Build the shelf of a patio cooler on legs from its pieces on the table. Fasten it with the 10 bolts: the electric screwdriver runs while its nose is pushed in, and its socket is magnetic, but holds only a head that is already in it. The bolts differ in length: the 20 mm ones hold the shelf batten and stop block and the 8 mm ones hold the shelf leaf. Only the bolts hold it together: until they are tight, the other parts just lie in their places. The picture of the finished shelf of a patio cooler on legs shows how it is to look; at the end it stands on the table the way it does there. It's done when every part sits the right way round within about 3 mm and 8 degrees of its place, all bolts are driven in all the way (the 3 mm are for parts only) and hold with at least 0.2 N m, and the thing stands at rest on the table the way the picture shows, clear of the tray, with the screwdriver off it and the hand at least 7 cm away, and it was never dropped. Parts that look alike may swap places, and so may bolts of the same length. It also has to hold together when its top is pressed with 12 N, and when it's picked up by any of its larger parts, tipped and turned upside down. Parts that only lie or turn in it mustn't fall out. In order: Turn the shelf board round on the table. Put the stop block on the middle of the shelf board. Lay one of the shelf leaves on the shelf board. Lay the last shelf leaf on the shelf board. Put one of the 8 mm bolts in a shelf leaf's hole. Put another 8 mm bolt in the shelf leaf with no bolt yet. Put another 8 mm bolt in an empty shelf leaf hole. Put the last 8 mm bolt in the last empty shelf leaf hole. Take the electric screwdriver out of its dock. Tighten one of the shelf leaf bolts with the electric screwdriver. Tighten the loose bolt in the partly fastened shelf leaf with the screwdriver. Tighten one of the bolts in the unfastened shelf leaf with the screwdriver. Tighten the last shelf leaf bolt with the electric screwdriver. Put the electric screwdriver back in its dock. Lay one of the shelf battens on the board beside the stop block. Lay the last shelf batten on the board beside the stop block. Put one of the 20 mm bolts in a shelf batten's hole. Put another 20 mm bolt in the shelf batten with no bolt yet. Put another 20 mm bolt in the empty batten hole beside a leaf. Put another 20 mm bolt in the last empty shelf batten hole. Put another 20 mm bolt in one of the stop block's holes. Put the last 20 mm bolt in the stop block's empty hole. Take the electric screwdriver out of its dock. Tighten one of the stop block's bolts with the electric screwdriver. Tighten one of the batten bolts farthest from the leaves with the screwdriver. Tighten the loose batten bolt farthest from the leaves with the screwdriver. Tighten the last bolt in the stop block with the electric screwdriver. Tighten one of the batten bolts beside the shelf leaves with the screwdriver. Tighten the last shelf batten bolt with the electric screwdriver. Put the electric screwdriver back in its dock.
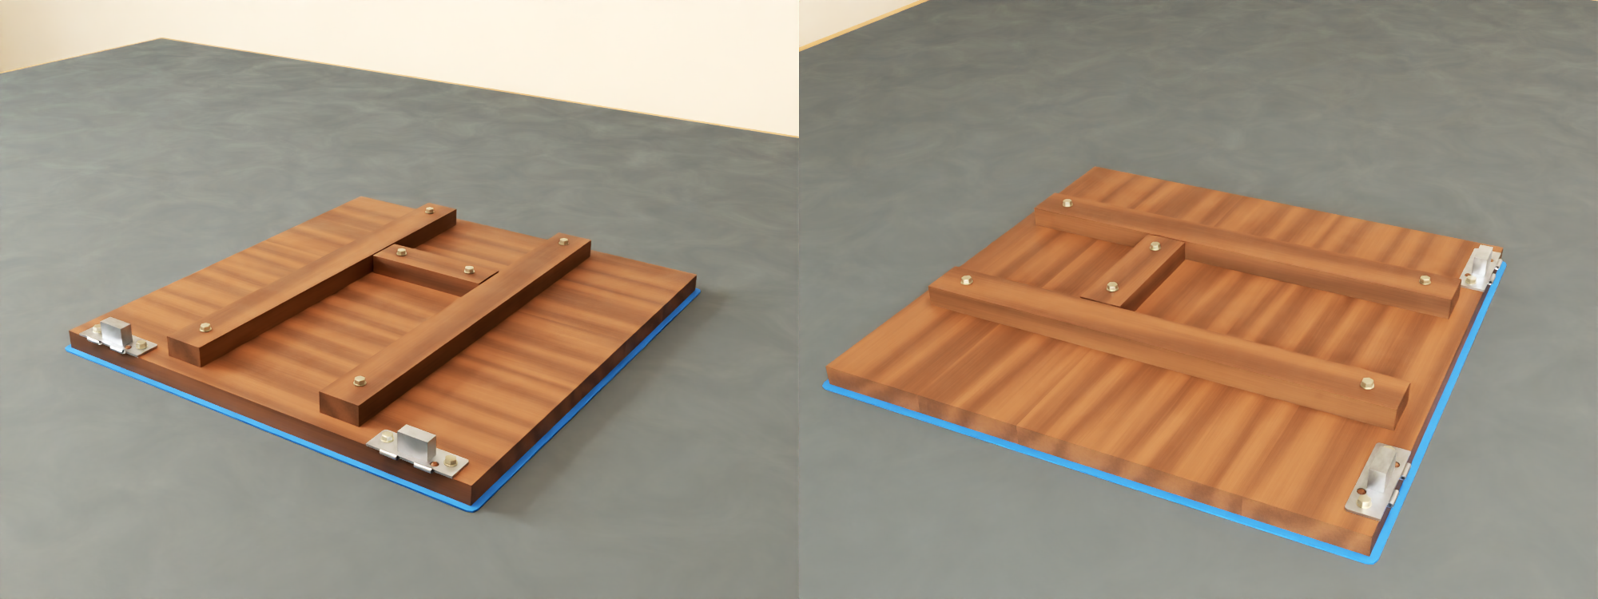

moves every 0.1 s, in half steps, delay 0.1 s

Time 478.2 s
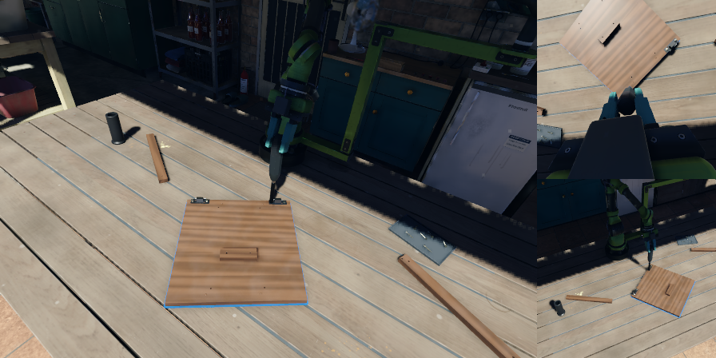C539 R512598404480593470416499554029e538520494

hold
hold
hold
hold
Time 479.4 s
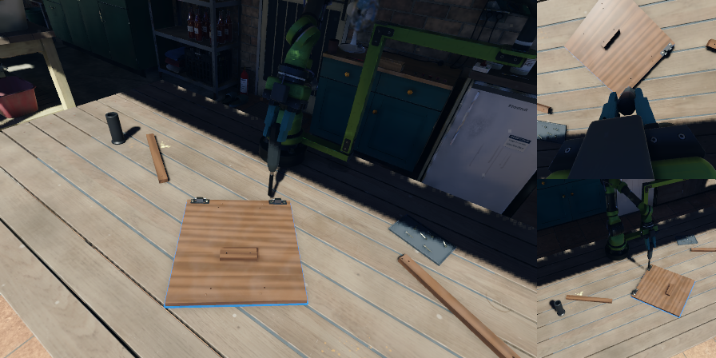C539 R509589404481594470415500553029e538520495

R433472493
R423482491
R417492492
R413498495
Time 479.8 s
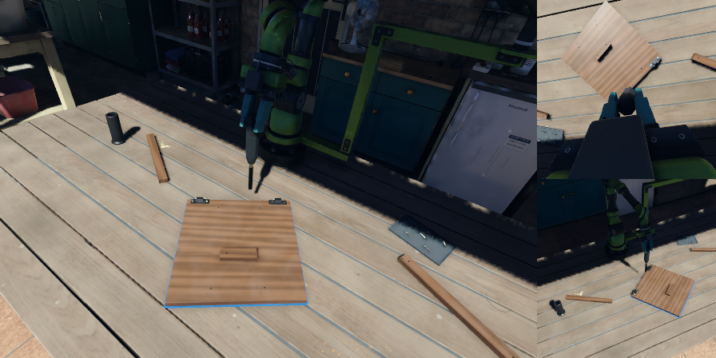C539 R494584402481594470416500553029e535519491

R413502495
R415504492
R423506493
R438510494
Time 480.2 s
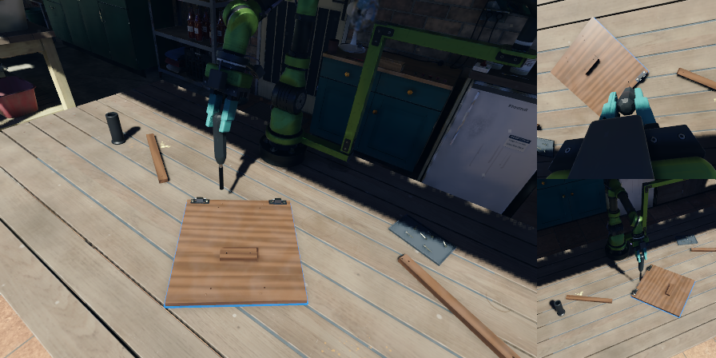C539 R477585401481594470416500554029e529517483

R454514495
R475512497
R489508498
hold
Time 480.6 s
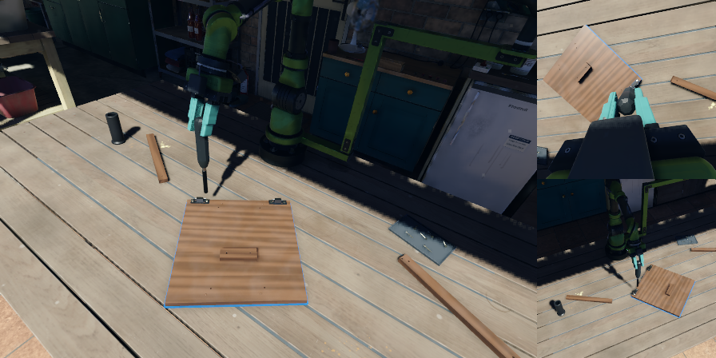C539 R466588400481593470416500554029e524516477

hold
R500498500
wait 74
R500500500
R500506500
R502514502
R502522502
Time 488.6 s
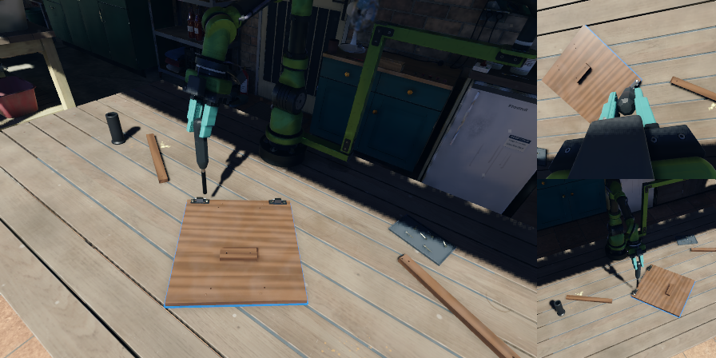C539 R466589400481593470416500554029e524516476

R502526502
R503522504
R503514504
R500510502
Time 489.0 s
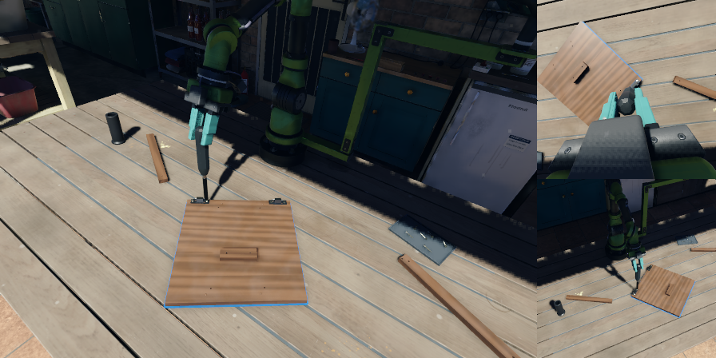C539 R466594400481593470416500554029e523516475

R500506500
hold
hold
hold
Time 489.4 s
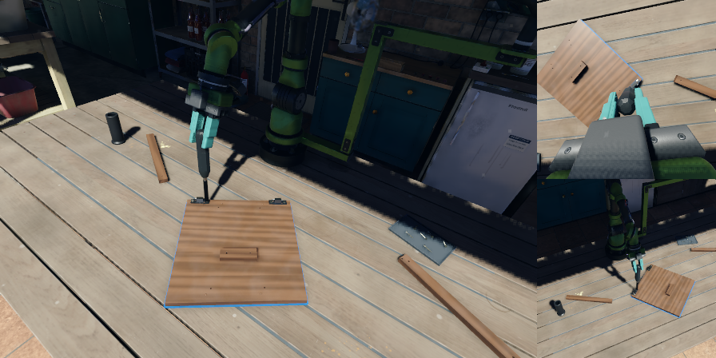C539 R467596400481593470416500554029e523516475

hold
hold
hold
hold
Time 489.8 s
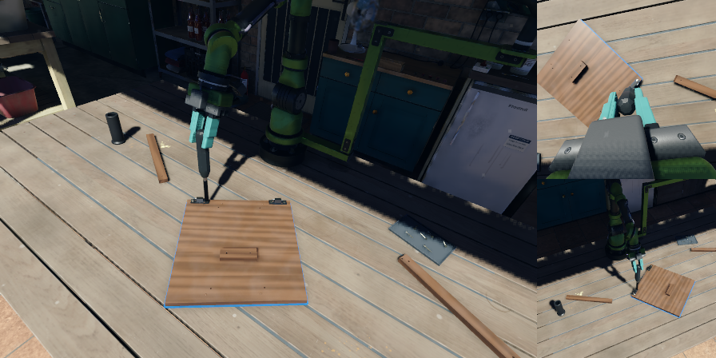C539 R467596400481593470416500554029e523516475

hold
R500500500
R500506500
R500510502
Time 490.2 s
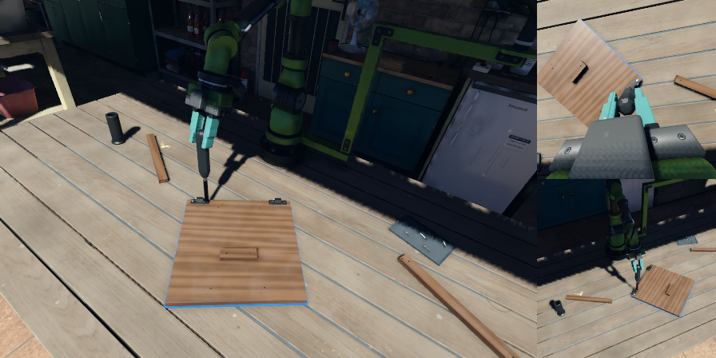C539 R467596400481593470416500554029e523516475

R502512502
hold
hold
hold
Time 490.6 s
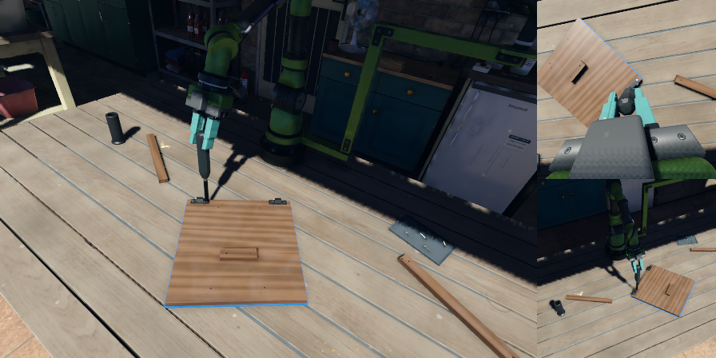C539 R467597400481594470416499554029e523516475

R500508500
R500510500
hold
hold
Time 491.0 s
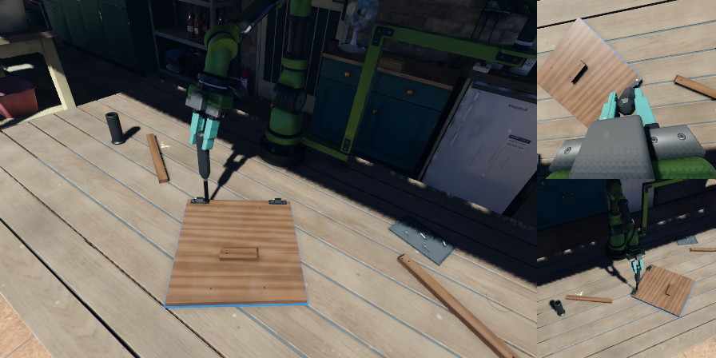C539 R467598400481594470416500554029e523516475

hold
hold
R500510500
hold
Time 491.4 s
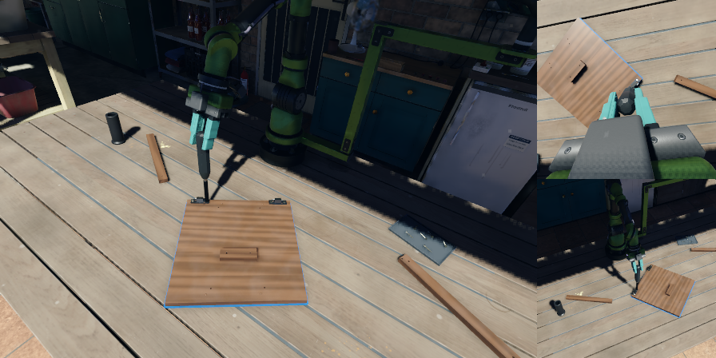C539 R467598400481594470416500554029e523516475

hold
hold
hold
hold
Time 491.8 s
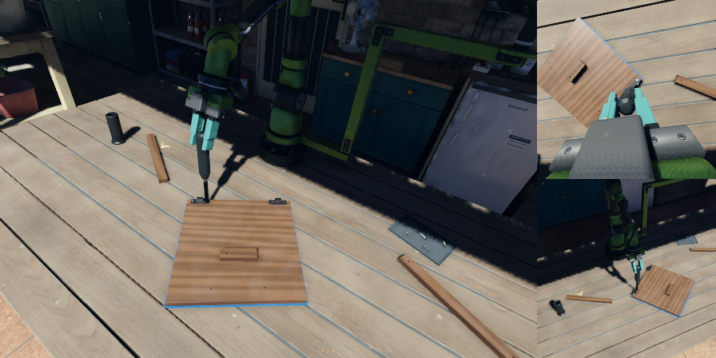C539 R467598400481594470416500554029e522516475

hold
hold
hold
hold
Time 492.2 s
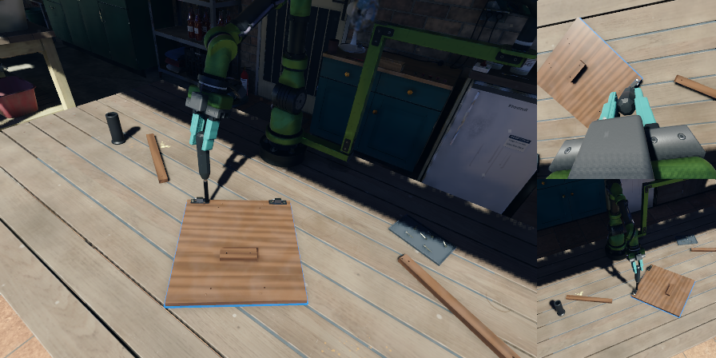C539 R467598400481594470416500554029e522516475

R502508500
hold
R500508500
R500510502
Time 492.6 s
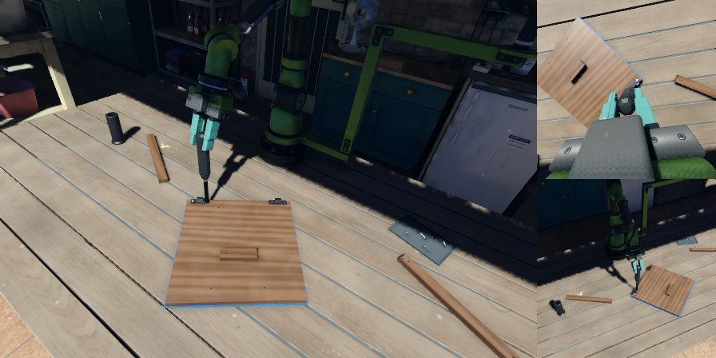C539 R467598400481594471416499554029e522516475

hold
R500508500
R500508500500500500500
hold
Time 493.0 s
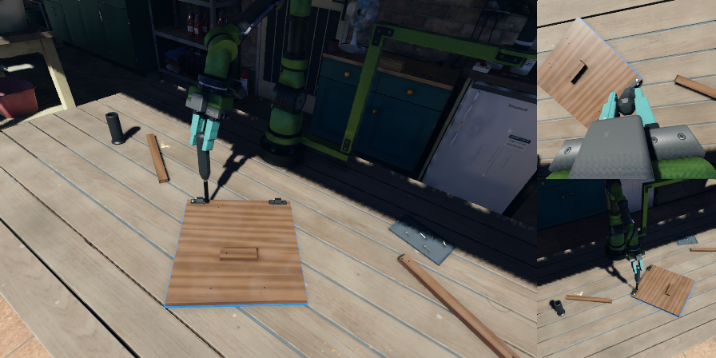C539 R467598400481594470416500554029e523516475

hold
hold
hold
hold
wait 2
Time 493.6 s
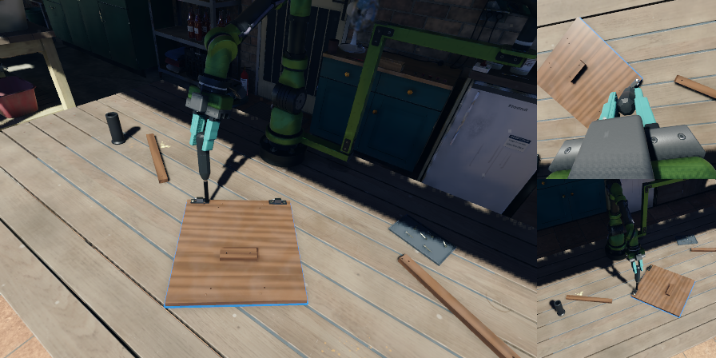C539 R467598401481594470416500553029e522516475

hold
hold
hold
hold
hold
